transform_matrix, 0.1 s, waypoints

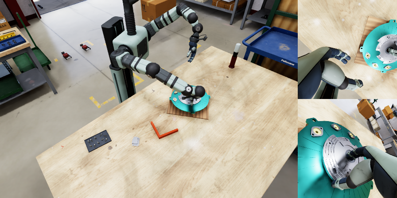R 576 -168 59, -2 -1 -100, -45 89 0, 62, tips 12 3 105, 20 78 105, 6 77 106, -8 36 47. L 473 50 235, -17 -85 -50, -10 -49 87, 55, tips 13 -5 105, 20 -73 105, 6 -73 105, -9 -34 55. Base. Camera 775 -1027 983, -36 59 -72, 88 46 -7
right matrix: -0.893 -0.450 -0.021 0.576 -0.450 0.893 -0.014 -0.168 0.025 -0.003 -1.000 0.059; gripper: 0.062; thumb: 0.012 0.003 0.105; index: 0.020 0.078 0.105; middle: 0.006 0.077 0.106; ring: -0.008 0.036 0.047
left matrix: 0.982 -0.095 -0.166 0.473 -0.191 -0.486 -0.853 0.050 0.001 0.868 -0.496 0.235; gripper: 0.055; thumb: 0.013 -0.005 0.105; index: 0.020 -0.073 0.105; middle: 0.006 -0.073 0.105; ring: -0.009 -0.034 0.055
base: 0.000 0.000 0.000

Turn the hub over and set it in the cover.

right matrix: -0.880 -0.474 -0.024 0.578 -0.474 0.880 -0.009 -0.167 0.025 0.003 -1.000 0.063; gripper: 0.046; thumb: 0.015 0.037 0.100; index: 0.022 0.060 0.106; middle: 0.001 0.062 0.103; ring: -0.008 0.035 0.048
left gripper: 0.056; thumb: 0.013 -0.006 0.105; index: 0.020 -0.074 0.105; middle: 0.005 -0.074 0.105
base: 0.000 0.000 0.001
